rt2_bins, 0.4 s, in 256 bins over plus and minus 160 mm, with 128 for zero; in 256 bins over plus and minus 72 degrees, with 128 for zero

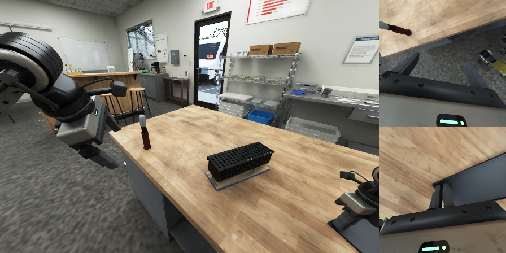R 460 -394 17, -5 16 -99, 27 -95 -17, 6. L 347 281 289, 42 0 -91, -78 -51 -36, 108. Base. Camera 129 22 480, 87 22 -45, 24 -97 0

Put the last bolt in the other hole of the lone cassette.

0 126 123 133 128 128 128 255 128 128 128 128 128 128 5 128 128 128
